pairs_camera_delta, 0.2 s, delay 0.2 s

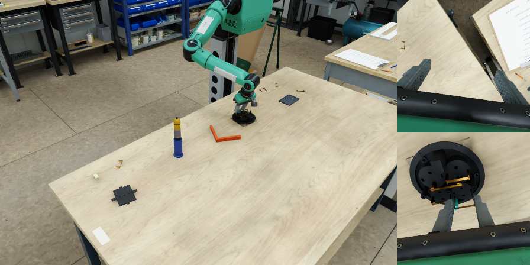R 226 -127 1700, -18 59 79, -86 29 -41, 35. L 872 -742 1920, -1 81 59, 100 2 -2, 110. Base. Camera 960, 0 -81 -59

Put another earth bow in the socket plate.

R: position x=-1 y=-1 z=+2 rotation rx=-0.1 ry=-1.4 rz=-1.0 grip=-9 | L: position x=+0 y=+0 z=+0
